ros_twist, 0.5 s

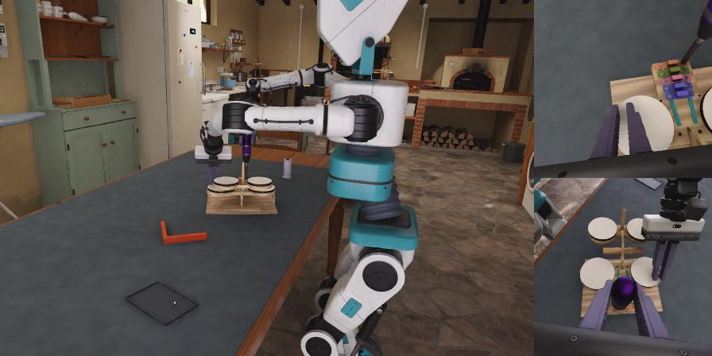R 499 -194 992, -12 60 -79, 98 20 0, 35. L 585 -74 854, 19 -47 -86, -92 -38 0, 13. Base. Camera -5 1240 1311, 27 -92 -29, -96 -29 4

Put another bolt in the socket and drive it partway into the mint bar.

right_twist: {linear: {x: 0.000, y: 0.000, z: -0.015}, angular: {x: 0.00, y: 0.00, z: 0.00}}
right_gripper: {position: 0.025}
left_twist: {linear: {x: 0.000, y: 0.000, z: 0.000}, angular: {x: 0.00, y: 0.00, z: 0.00}}
left_gripper: {position: 0.013}
cmd_vel: {linear: {x: 0.000, y: 0.000}, angular: {z: 0.000}}
